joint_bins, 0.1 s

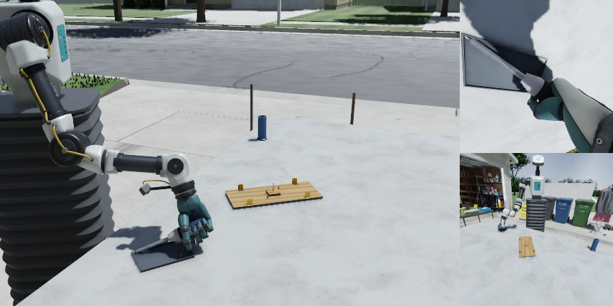R joints 15 14 69 -10 -67 -86, 459 -469 40, 16 -86 -48, 25 50 -83, 0, tips 35 64 102, 20 38 67, 6 35 68, -9 32 63, -23 34 57. Torso joints 430. Base. Camera 464 -1502 692, 8 93 -35, 100 -9 -1

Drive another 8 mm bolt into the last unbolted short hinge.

127 128 129 128 128 128 0 128 128 128 128 128 128 128 128 128 128 128 128 128 128 128 128 128 128 128
